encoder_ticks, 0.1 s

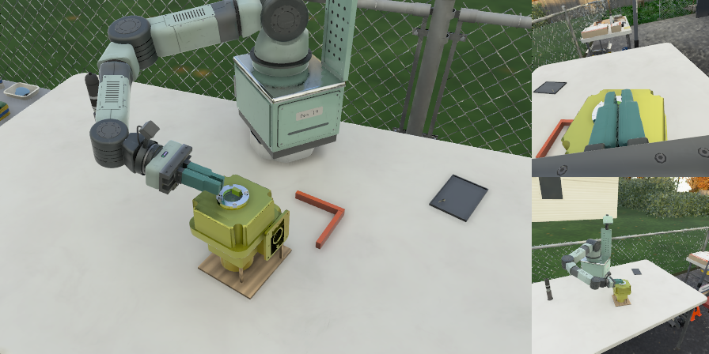R joints 16 95 80 89 -12 60 84, 325 356 236, -70 69 -18, 70 71 0, 6. Camera 514 995 810, -32 -69 -65, -91 42 0
2230,3133,2954,3064,1917,2732,3001,6

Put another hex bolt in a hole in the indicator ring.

2230,3136,2950,3062,1915,2732,2997,0
